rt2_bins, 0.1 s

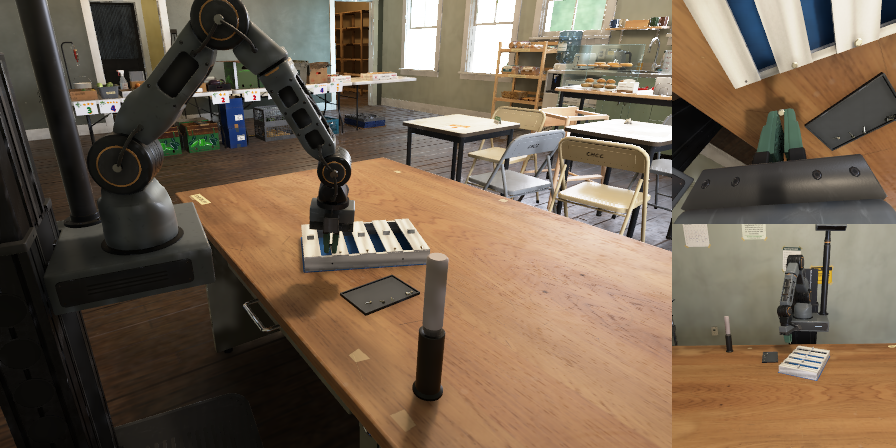R 442 -81 92, -2 12 -99, 90 -43 -7, 6. Base. Camera 103 -921 514, 36 85 -38, 92 -39 -2

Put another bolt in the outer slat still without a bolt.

0 124 135 127 139 121 131 255 128 128 128
